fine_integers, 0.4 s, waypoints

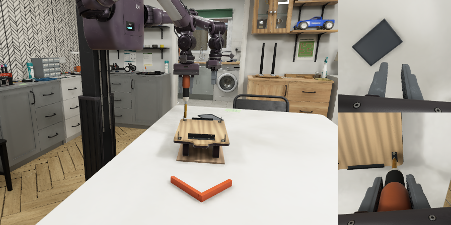R 417 -26 221, 0 -1 -100, -96 -28 0, 34. L 467 291 227, -1 0 -100, -1 -100 0, 20. Base. Camera 778 -1045 395, -39 89 -25, 92 40 1
41652,-2604,22074,25100,-18817,70,3450,46670,29102,22684,31380,-84,-107,1968,0,0,0

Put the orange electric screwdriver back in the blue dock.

41679,-2586,23272,25100,-18817,70,45,46624,29115,22659,31380,-85,-105,1968,-29,-80,-8
